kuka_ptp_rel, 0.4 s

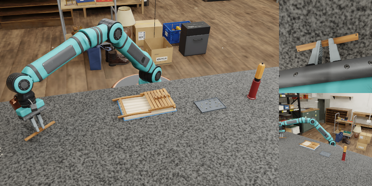R joints 70 36 64 16 79 86, 432 -868 59, 25 8 -97, 35 -94 1, 17. Base. Camera 1378 -928 855, -69 43 -58, 53 85 0

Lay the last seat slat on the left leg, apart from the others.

PTP_REL {A1 -2.81, A2 -8.12, A3 12.70, A4 0.01, A5 -2.79, A6 -7.48}
GRIP(0.0)
